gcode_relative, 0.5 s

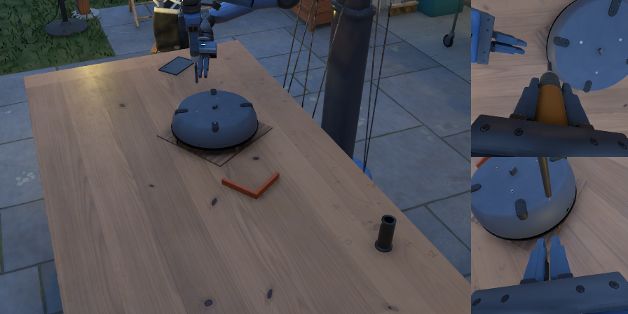R 466 -149 881, 43 62 -66, 82 -57 0, 10. L 528 -84 1038, -2 1 -100, 41 91 1, 34. Base. Camera 1331 1519 1855, -42 -69 -59, -85 52 -1

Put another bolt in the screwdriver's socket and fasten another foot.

T1 G91 G1 X0.0 Y0.0 Z0.0 A0.0 B0.0 C0.0 S9.8
T2 G91 G1 X70.9 Y67.5 Z-4.0 A0.0 B0.0 C0.0 S22.1
